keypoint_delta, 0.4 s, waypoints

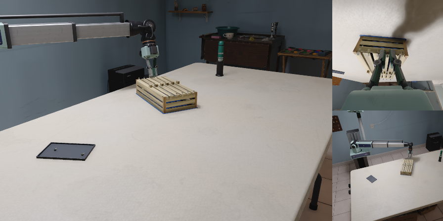R -66 364 1502, 13 94 -32, 85 6 53, 11. Base. Camera 449, 0 35 94, 100 1 0

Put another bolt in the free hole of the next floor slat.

R500485495500500500500500500 B500501500
